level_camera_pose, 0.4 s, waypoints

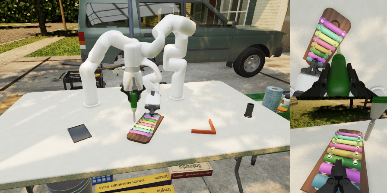R 42 555 988, -11 33 -94, -99 0 12, 0. L -64 405 889, 1 100 -2, -99 1 -17, 35. Camera 1360, 0 41 91, 100 0 0
R510639497489533406401500512000 L484601472501600498401501483035

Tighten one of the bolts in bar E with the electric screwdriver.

R510640497489534407401500511000 L489600471501600498401501483000
